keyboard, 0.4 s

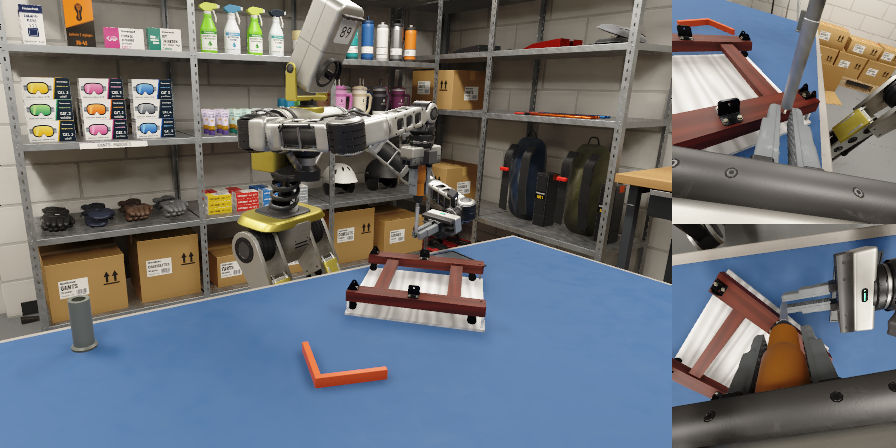R 233 274 1372, 0 100 1, 79 0 61, 35. L 242 405 1381, -77 21 -60, -61 0 79, 9. Base. Camera 507, 0 26 96, 100 -1 0

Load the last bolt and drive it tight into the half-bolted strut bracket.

R> a1 r8 x34
